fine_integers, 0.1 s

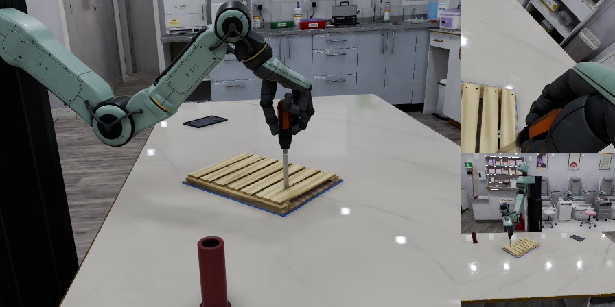R 497 517 171, 0 -4 -100, 27 96 -4, 19, tips 20 36 149, 31 73 149, 9 76 149, -14 51 67. Base. Camera 1287 -96 445, -82 48 -32, 52 85 -5
49682,51738,17122,4240,31088,-576,1925,2034,3607,14862,3117,7289,14929,884,7595,14912,-1413,5140,6738,0,0,0

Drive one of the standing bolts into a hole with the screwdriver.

49541,52126,17303,4252,31112,-603,467,2484,7503,13256,2800,5597,14251,694,5535,13853,-1416,5148,6740,20,-1,4
